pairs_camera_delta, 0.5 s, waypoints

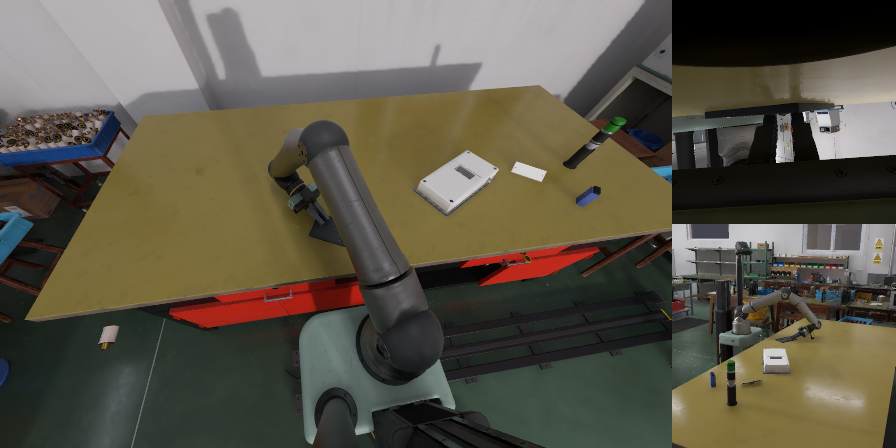R -43 -16 763, 66 75 2, 68 -61 41, 13. Base. Camera 643, 0 -55 -83

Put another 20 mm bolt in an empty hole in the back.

position x=+0 y=+0 z=+1 rotation rx=+0.3 ry=-0.2 rz=+0.1 grip=-13 | base forward=+0 left=+0 turn_left=+0.0
